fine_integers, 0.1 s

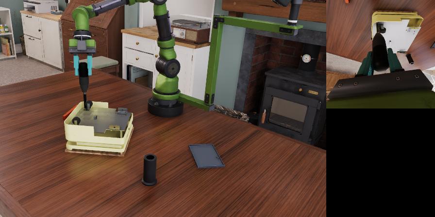R 381 -101 998, 24 29 -93, -76 65 1, 37. Camera 1057 870 1362, -70 -59 -40, -66 75 5
38119,-10059,99820,-11664,25340,2360,3692

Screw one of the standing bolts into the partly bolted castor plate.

38106,-10046,99431,-11651,25369,2312,0
